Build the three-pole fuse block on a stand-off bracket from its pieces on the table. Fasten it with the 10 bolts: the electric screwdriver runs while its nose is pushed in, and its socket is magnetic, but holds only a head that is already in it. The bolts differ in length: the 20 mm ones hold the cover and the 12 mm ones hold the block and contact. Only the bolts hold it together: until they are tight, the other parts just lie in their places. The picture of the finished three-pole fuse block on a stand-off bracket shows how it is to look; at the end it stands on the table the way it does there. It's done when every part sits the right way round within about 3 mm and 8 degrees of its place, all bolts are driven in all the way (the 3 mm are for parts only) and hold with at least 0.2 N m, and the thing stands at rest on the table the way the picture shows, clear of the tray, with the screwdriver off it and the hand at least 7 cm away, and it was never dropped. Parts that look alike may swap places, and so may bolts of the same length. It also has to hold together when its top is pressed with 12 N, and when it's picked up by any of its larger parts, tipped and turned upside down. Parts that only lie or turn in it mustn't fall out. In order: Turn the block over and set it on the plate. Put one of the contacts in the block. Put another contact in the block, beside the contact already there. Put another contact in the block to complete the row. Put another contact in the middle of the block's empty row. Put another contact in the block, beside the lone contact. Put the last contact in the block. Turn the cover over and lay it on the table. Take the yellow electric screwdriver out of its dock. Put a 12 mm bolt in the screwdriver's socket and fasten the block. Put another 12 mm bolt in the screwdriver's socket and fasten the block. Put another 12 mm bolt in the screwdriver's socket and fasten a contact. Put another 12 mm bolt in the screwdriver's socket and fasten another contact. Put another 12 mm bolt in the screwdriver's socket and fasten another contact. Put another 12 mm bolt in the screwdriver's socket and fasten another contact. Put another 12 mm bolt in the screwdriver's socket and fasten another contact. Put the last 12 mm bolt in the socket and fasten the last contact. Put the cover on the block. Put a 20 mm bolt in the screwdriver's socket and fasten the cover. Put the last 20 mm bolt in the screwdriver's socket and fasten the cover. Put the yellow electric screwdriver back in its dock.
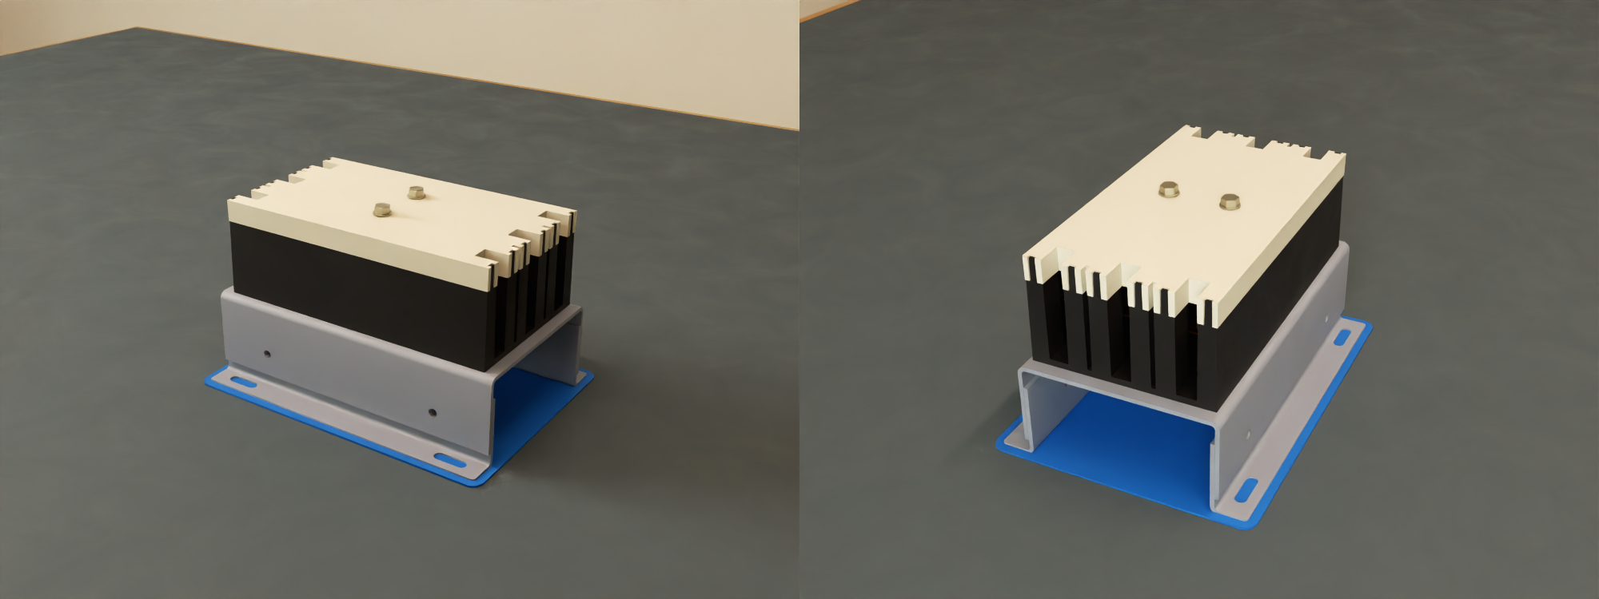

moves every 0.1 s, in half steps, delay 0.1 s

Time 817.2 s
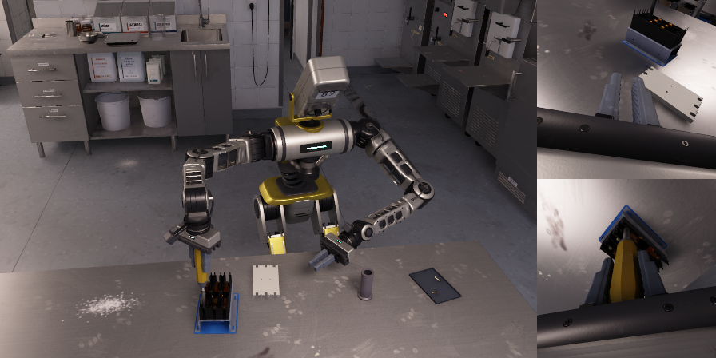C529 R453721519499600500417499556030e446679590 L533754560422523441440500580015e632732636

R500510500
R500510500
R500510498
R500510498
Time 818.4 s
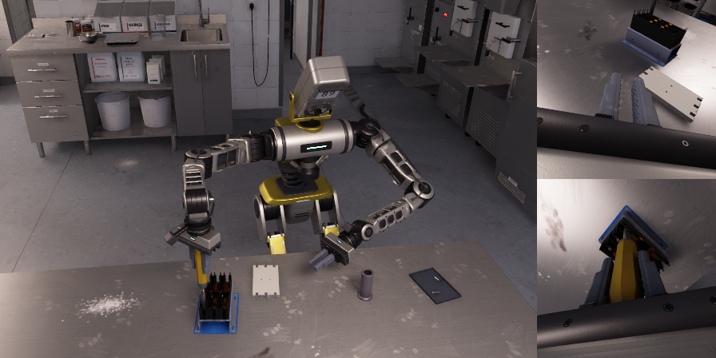C529 R453723519499600500417499556030e444680590 L533754560422523441440500580015e632732636

hold
R500512498
hold
R500512498
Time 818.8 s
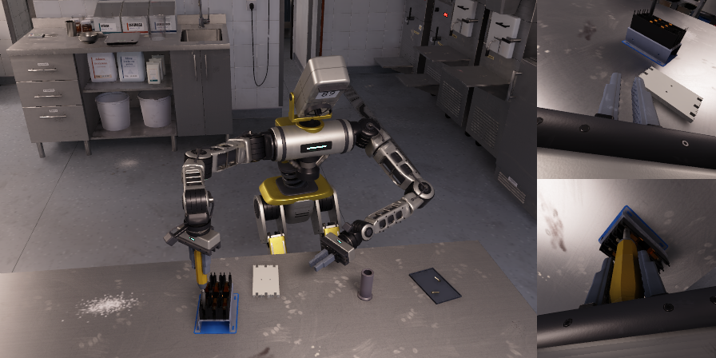C529 R453723519499600500417500556030e445680590 L533754560422523441440500580015e632732636

hold
R500512498
R500512500
hold
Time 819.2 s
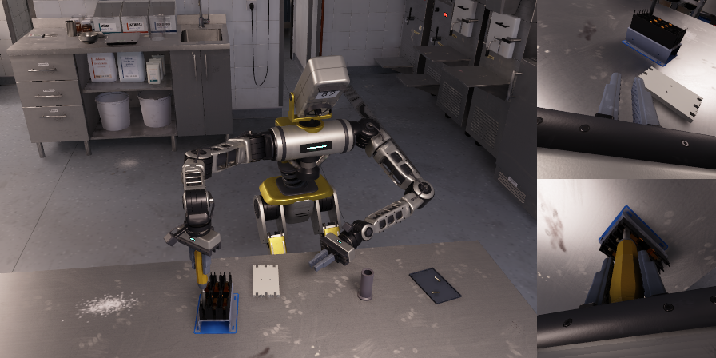C529 R453723519499600500417499556030e445680590 L533754560422523441440500580015e632732636

R498512498
hold
R500512498
hold
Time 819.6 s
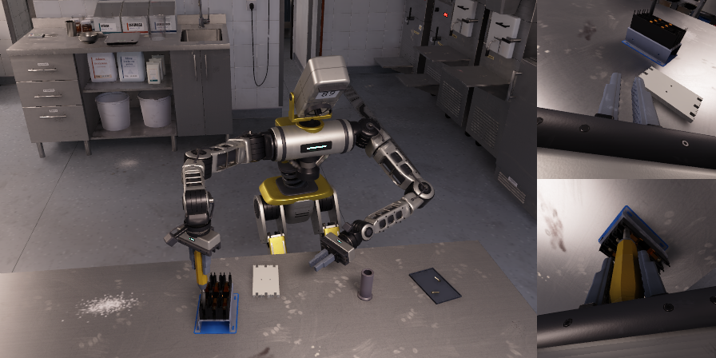C529 R453724519499600500417500556030e445680590 L533754560422523441440500580015e632732636

R500512498
hold
R500512500
R500512500
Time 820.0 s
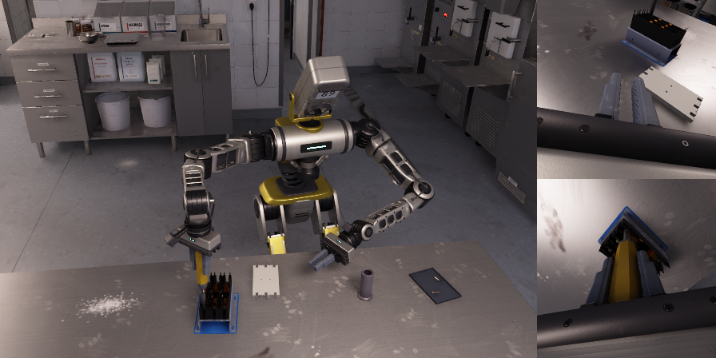C529 R453724519499600499417499555028e444680590 L533754560422523441440500580015e632732636

hold
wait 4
R500510500
R500502500
R500496500
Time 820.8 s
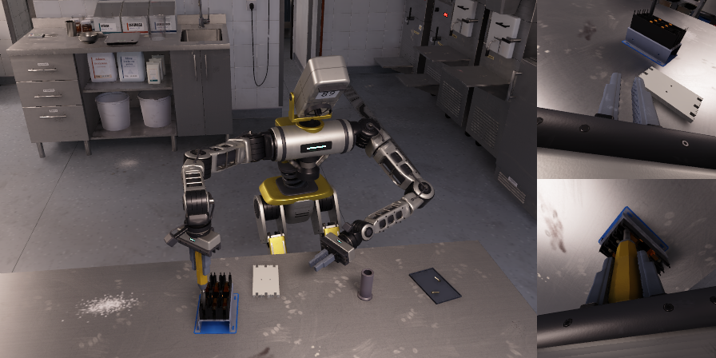C529 R453724519499600499417500556028e444680590 L533754560422523441440500580015e632732636

R500498500
hold
hold
hold
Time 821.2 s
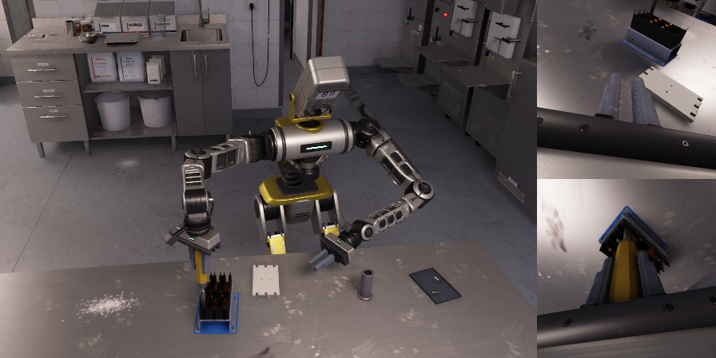C529 R453723519499600499417500556028e444680590 L533754560422523441440500580015e632732636

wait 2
R502506500
R502510500
R500510500
R500510500
R500510500500502498500
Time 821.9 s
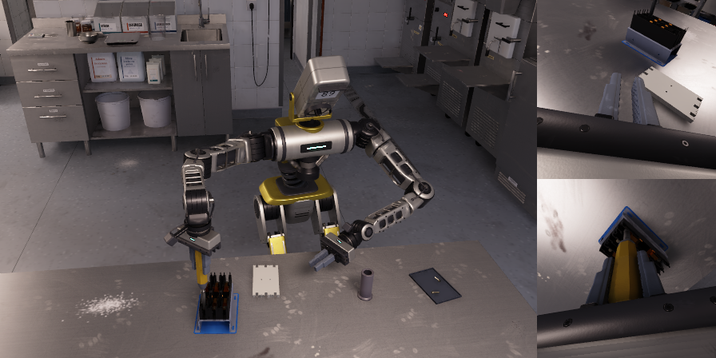C529 R453723519499600499417500555028e444680590 L533754560422523441440500580015e632732636

R500510500
R500510500
hold
R500512500
hold
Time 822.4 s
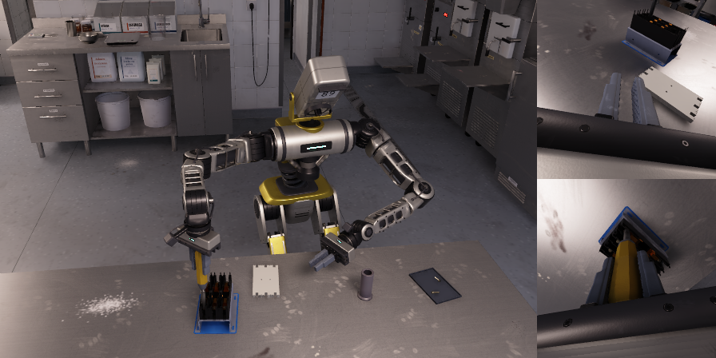C529 R453724519499600499417500556028e444680590 L533754560422523441440500580015e632732636

hold
hold
hold
hold
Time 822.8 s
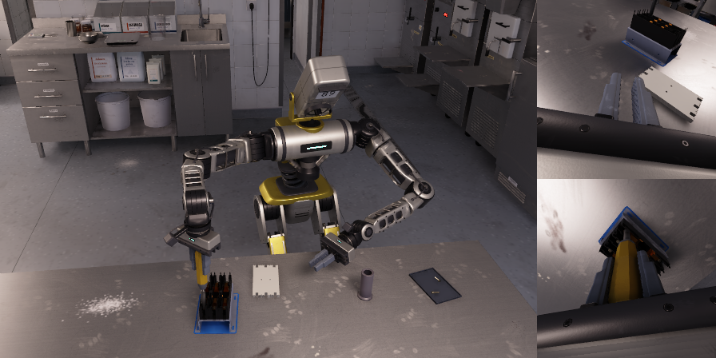C529 R453724519499600499417500556028e444680590 L533754560422523441440500580015e632732636

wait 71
R500502500
R500478500
R500456500
R502442502
R508444501
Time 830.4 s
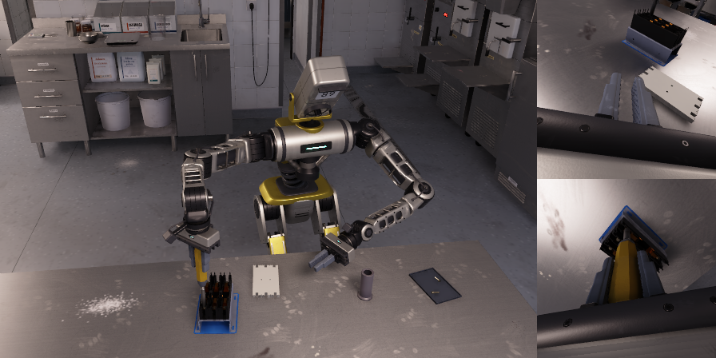C529 R453718519500600500417500556028e446677590 L533754560422523441440500580015e632732636

R514466501
R520484502
R518496503
R512498502
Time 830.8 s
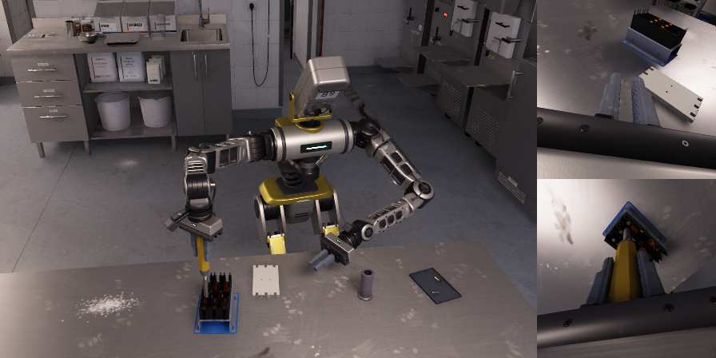C529 R456712520500600499417500556028e448675589 L533754560422523441440500580015e632732636

hold
hold
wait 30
R500500498
R501506496
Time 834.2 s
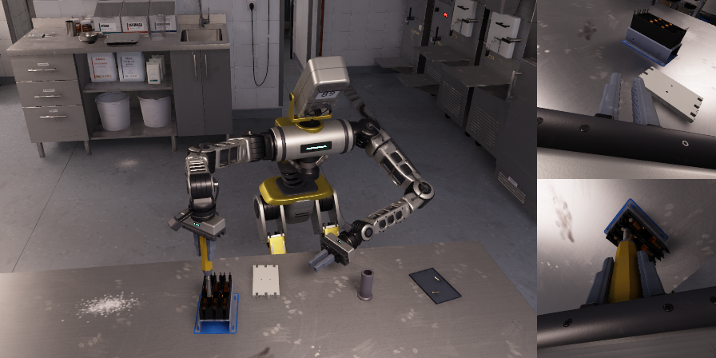C529 R457712520500600499417500556028e448675589 L533754560422523441440500580015e632732636

R501510496
R498510498
R498508500
R498508500
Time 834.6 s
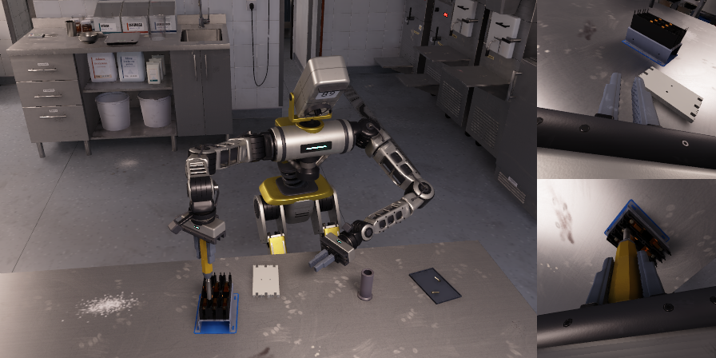C529 R457715519500600499417500556028e448676589 L533754560422523441440500580015e632732636

R498508498
R498508498
R500508500
R500508500
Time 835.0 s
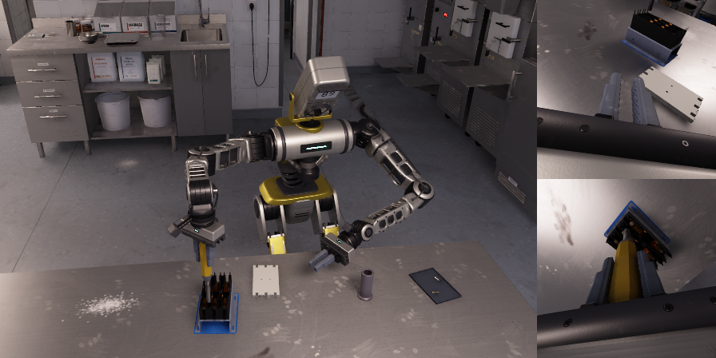C529 R456717519500600499417500556028e447677589 L533754560422523441440500580015e632732636

R500508500
R500506500
R500504500
R500502500
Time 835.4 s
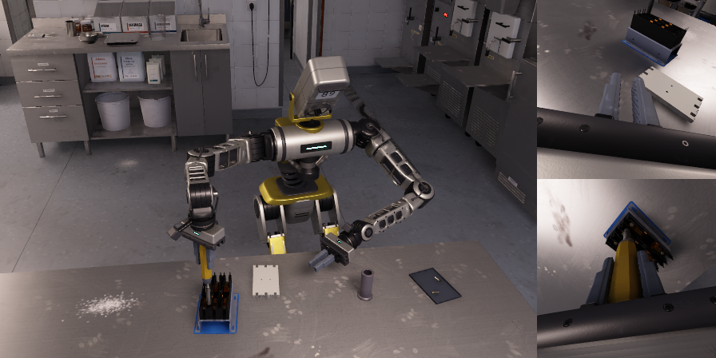C529 R456719519500600499417500556028e447678589 L533754560422523441440500580015e632732636

R500502500
R500502500
R500502500
R500502500
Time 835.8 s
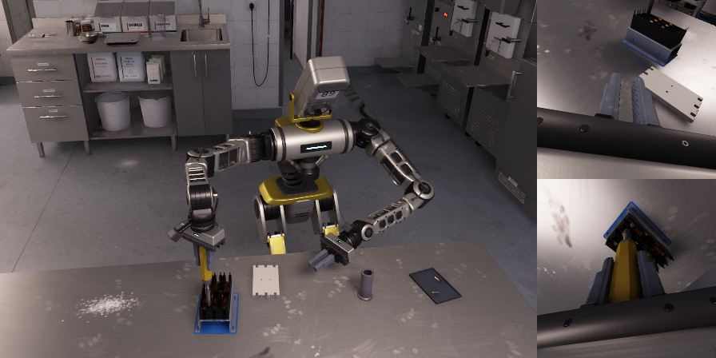C529 R456719518500600499417500556028e447678589 L533754560422523441440500580015e632732636

R500504500
R500506500
hold
R498508500
R498512500
R500516500
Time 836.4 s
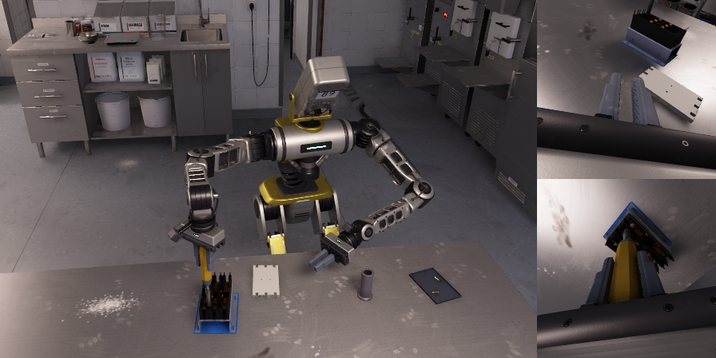C529 R456720518500600499417500556028e447679589 L533754560422523441440500580015e632732636

R500518500
R500510500
R500506500
R500508500
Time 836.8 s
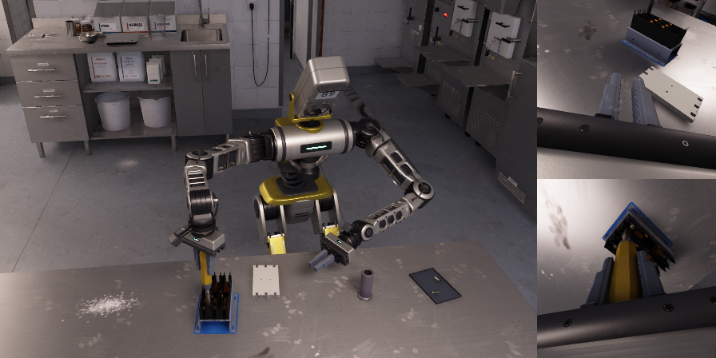C529 R456723518500600499417500556028e446680589 L533754560422523441440500580015e632732636

R500508500
R500508502
R500508502
R500504500
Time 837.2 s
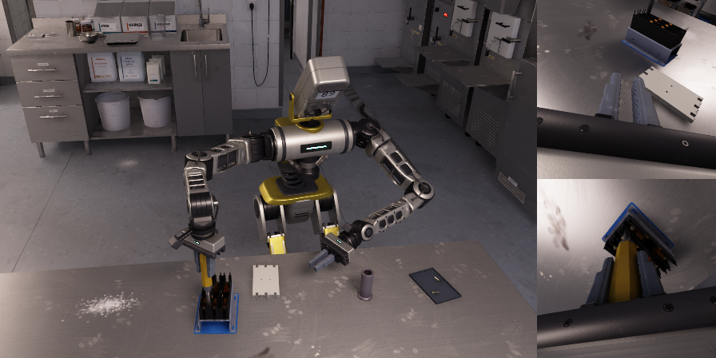C529 R456726519500600499417500556028e445681590 L533754560422523441440500580015e632732636

hold
hold
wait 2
R500500500
R500502500
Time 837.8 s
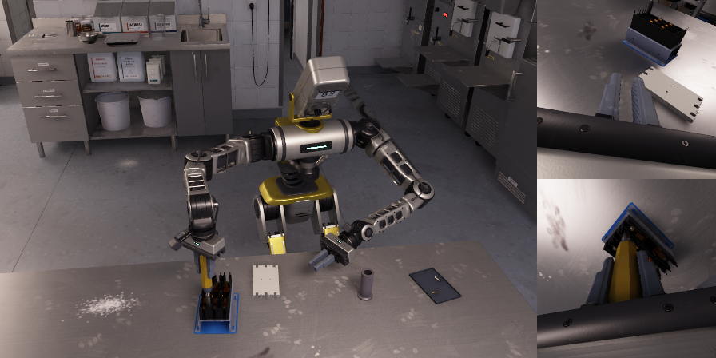C529 R456726518500600499417500556028e445681589 L533754560422523441440500580015e632732636

R500504500
R500504500
hold
hold
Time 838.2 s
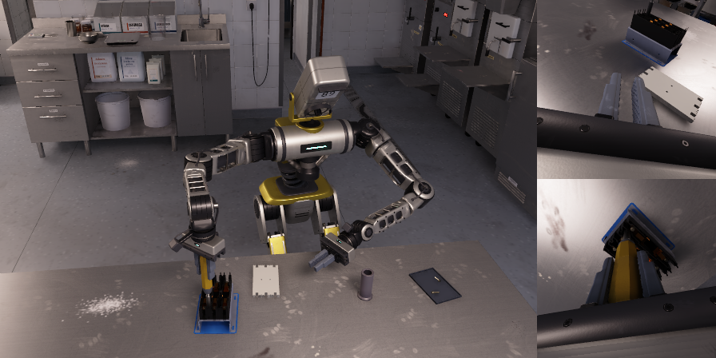C529 R456727518500600499417500556028e445682589 L533754560422523441440500580015e632732636

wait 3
R500500500
R500504500
R500506500
R500510500
R500512500
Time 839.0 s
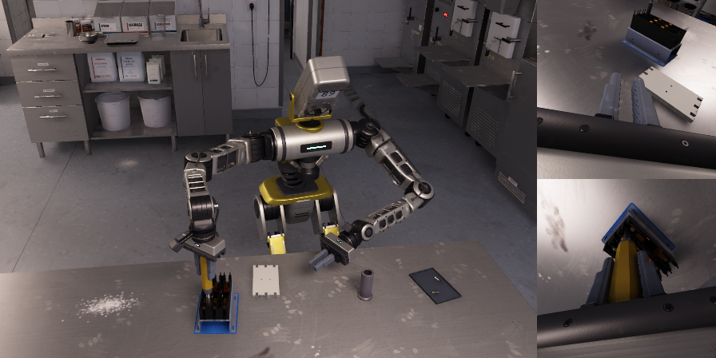C529 R456728518500600499417500556028e445682589 L533754560422523441440500580015e632732636

hold
R500510500
hold
R500510498
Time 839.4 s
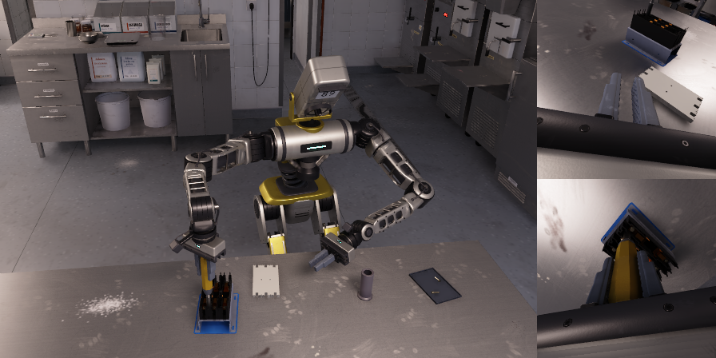C529 R456729519500600500417500556028e445682589 L533754560422523441440500580015e632732636

R500508498
R500510498
R500512498
hold
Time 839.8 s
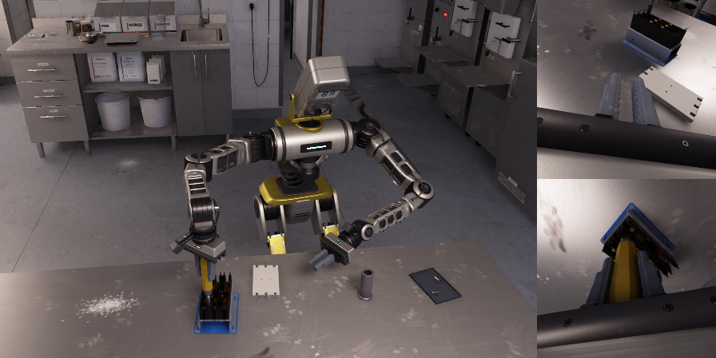C529 R456729519499600500417500555028e445683589 L533754560422523441440500580015e632732636

hold
R500510498
hold
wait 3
Re494522499
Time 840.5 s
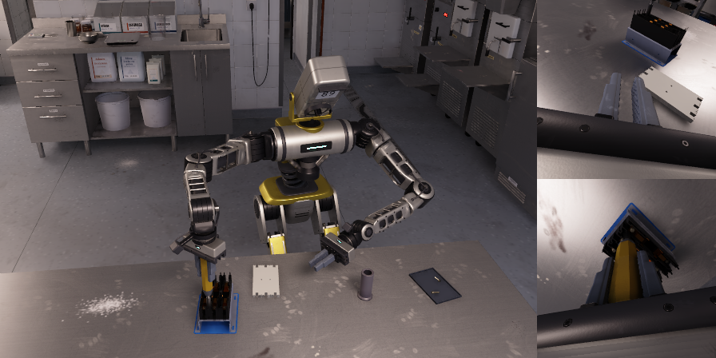C529 R456729519499600500417500556028e445683589 L533754560422523441440500580015e632732636

hold
R498504498
R498496498
R498496498
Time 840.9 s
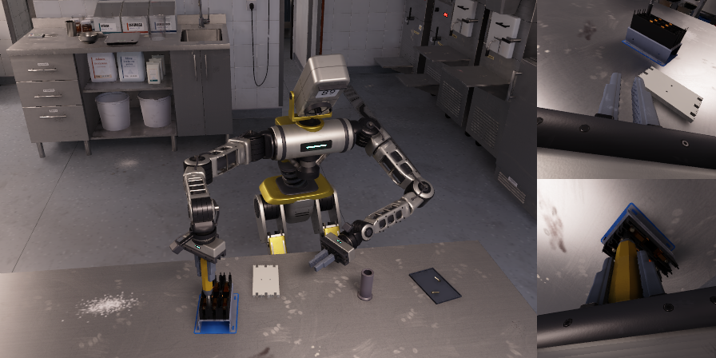C529 R456728518500600500417500556028e445685589 L533754560422523441440500580015e632732636

hold
R500498500
hold
hold
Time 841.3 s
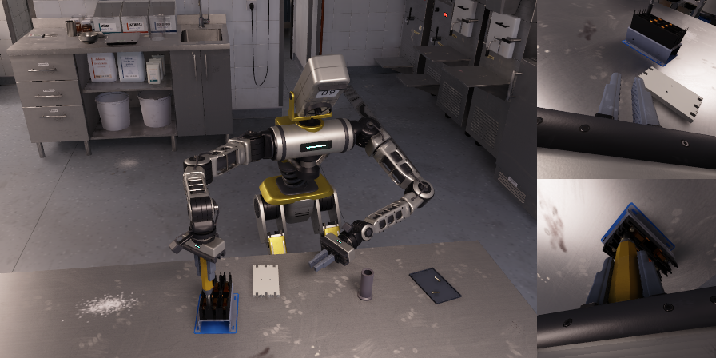C529 R456728518500600500417500556028e445685589 L533754560422523441440500580015e632732636

R500502498
R500506498
R500508498
R500510498
R500512498
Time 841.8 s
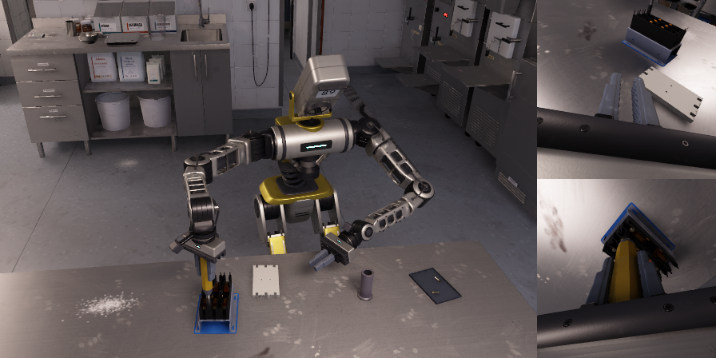C529 R456729518500600500417500556028e445685589 L533754560422523441440500580015e632732636

hold
R498510498
R498512498
hold
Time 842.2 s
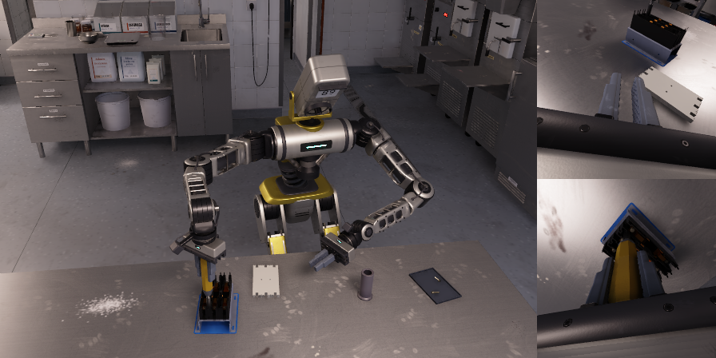C529 R456729518500600500417500556028e445685589 L533754560422523441440500580015e632732636

hold
hold
R500512498
hold
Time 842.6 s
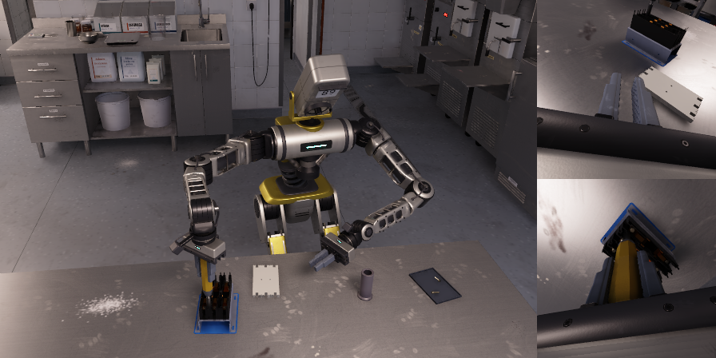C529 R456729518500600500417500556028e445685589 L533754560422523441440500580015e632732636

hold
R498512498
hold
hold
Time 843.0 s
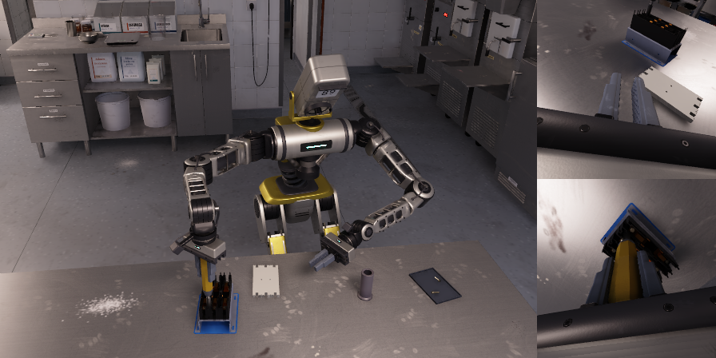C529 R456729519499600500417500556028e445685589 L533754560422523441440500580015e632732636

Re496520501
hold
R498504498
R498496500
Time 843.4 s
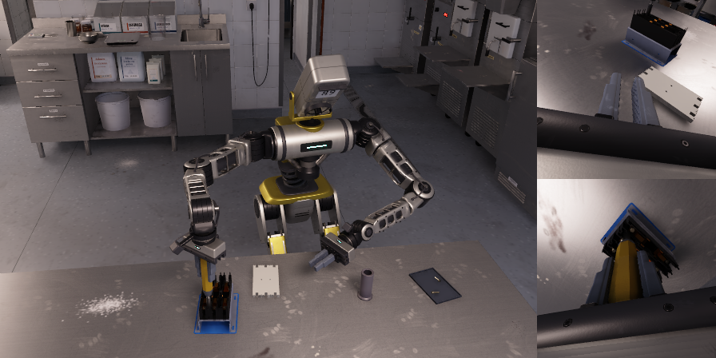C529 R456729519500600500417500556028e445687589 L533754560422523441440500580015e632732636

hold
R498502500
hold
hold
hold
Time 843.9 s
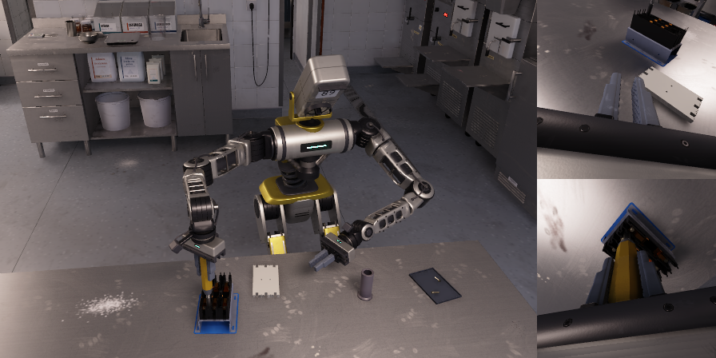C529 R456728519500600500417500556028e444687589 L533754560422523441440500580015e632732636

R500504498
R500508498
R500510498
R498510500
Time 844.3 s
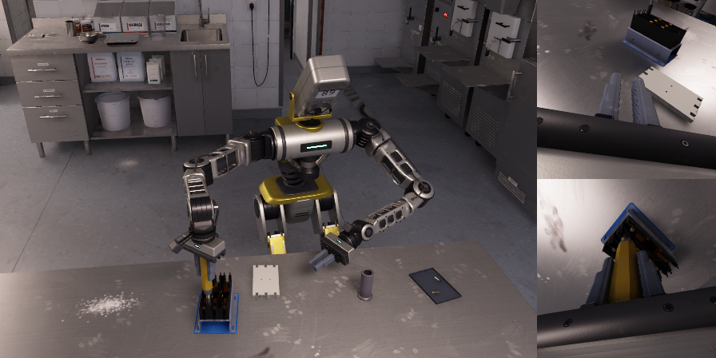C529 R456729519500600500417500556028e445687589 L533754560422523441440500580015e632732636

R498510500
R498510498
R498512498
hold
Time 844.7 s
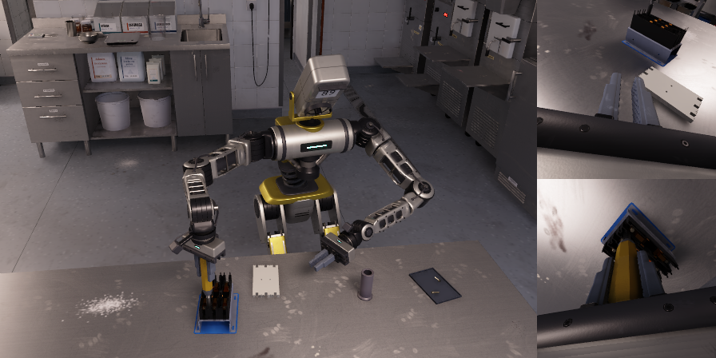C529 R456729519500600500417500556028e444687589 L533754560422523441440500580015e632732636

hold
R498512498
hold
hold
